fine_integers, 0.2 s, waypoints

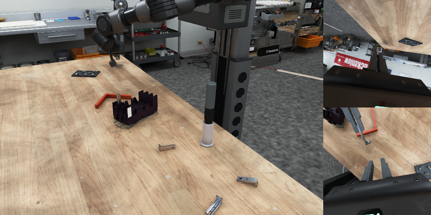R 468 -200 203, 24 35 -91, 79 -62 -3, 22. L 513 -93 196, -46 -71 -54, 86 -52 -5, 4. Base. Camera 889 1140 540, -40 -80 -44, -89 45 -1
46768,-20002,20310,-25881,-12524,-5543,2187,51274,-9350,19584,21024,12235,-11823,394,0,0,0

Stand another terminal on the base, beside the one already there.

45866,-24025,18310,-26772,-11430,-4616,2687,52177,-5327,20584,21520,14132,-11074,0,-1,1,0
